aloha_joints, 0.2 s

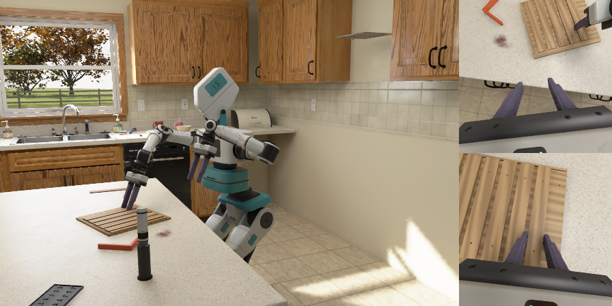R joints 106 -8 -125 52 -73 55 51, 661 39 27, 43 5 -90, 11 -99 0, 39. L joints 102 67 -71 129 -90 98 61, 419 270 170, 42 0 -91, 0 -100 0, 62. Torso joints 197. Base. Camera 1419 1852 594, -60 -78 -16, -79 61 -1
[1.775, 1.177, -1.237, 2.255, -1.566, 1.717, 1.066, 0.48, 1.852, -0.140, -2.185, 0.902, -1.281, 0.968, 0.891, 0.31, 0.197, 0.000, 0.000, 0.000]

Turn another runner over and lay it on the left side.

[1.775, 1.177, -1.237, 2.255, -1.566, 1.718, 1.066, 0.48, 1.914, -0.100, -2.191, 1.041, -1.296, 0.953, 0.974, 0.31, 0.198, 0.000, 0.000, 0.000]
